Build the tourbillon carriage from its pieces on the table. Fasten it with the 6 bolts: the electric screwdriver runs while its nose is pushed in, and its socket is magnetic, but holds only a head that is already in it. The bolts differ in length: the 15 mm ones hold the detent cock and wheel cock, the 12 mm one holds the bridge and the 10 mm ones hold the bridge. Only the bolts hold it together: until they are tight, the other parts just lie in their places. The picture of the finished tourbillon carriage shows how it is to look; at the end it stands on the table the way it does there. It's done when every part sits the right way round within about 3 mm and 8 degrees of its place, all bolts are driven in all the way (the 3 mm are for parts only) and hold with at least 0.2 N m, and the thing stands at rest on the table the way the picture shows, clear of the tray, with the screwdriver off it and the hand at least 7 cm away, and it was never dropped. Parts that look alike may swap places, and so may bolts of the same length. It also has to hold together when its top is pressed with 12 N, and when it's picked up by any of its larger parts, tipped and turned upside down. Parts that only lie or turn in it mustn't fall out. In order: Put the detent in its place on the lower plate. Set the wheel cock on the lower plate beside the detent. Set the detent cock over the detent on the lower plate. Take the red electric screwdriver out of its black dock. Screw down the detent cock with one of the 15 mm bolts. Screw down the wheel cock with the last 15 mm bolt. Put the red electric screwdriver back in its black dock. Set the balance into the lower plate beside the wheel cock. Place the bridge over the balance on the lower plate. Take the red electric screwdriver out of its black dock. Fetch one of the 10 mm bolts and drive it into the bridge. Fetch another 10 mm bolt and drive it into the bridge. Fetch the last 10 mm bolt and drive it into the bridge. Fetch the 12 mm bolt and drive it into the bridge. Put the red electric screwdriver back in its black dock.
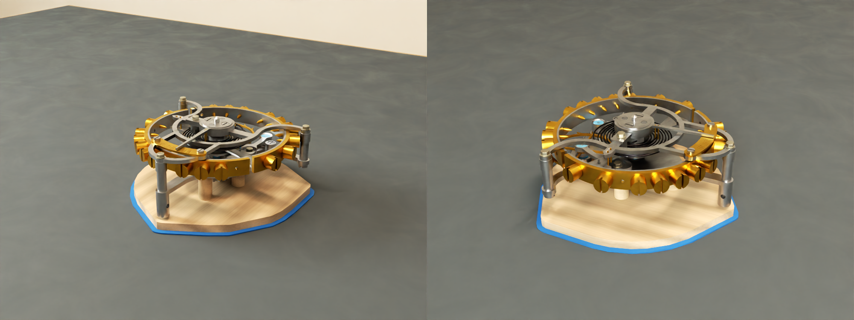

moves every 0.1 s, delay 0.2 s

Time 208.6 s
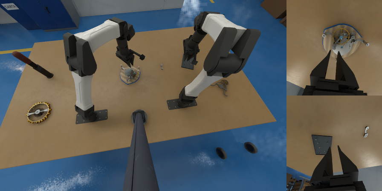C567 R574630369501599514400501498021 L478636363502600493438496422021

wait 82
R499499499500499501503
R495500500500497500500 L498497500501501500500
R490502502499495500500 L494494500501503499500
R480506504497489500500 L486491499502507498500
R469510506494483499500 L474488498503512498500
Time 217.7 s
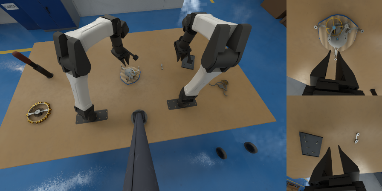C567 R560634372499600506404501471024 L466631362505600497423502436021

R453522498493475497500 L440493484508530498500
R461524496494480497500 L439496481508530498500
R473525496495486498500 L439498478508531499500
R483524498497491498500 L439499475509531501500
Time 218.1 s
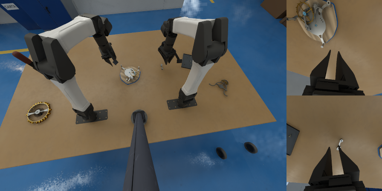C567 R543642372502600497418500443024 L445628357508600504406509466021

R492519499 L444501474509530502500
R497515499 L450502475509527502500
R500510499 L461503480507522502500
L472503485505516502500
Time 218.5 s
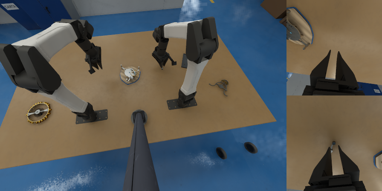C567 R539648371503600495422499437024 L425628349509599512400509502021

L484503491503510501500
L492502495
hold
L499500499
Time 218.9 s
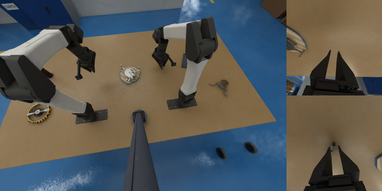C567 R539649371503600495422499437024 L418629345509598515402506517021

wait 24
R501506499
R501509498499499499500
R502513498
R503514499
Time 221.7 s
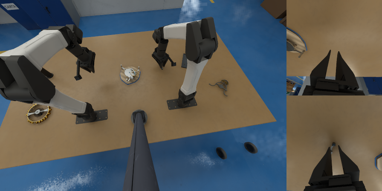C567 R539650371503600495422499437024 L418630345509598515402506517021

R502512499500499499500
R501509499
R501506500
R501505500500499499476
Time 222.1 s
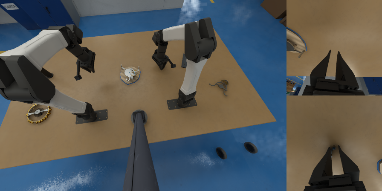C567 R539654371504600494423499437024 L418630345509598515402506517021

hold
hold
hold
hold
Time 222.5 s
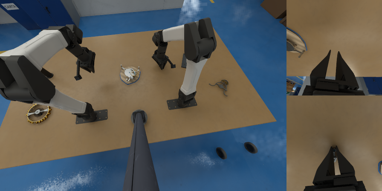C567 R539654371504600495423500436011 L418630345509598515402506517021

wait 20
R501505500499500500514
R501505500499500500513
hold
R500505500500499499500
hold
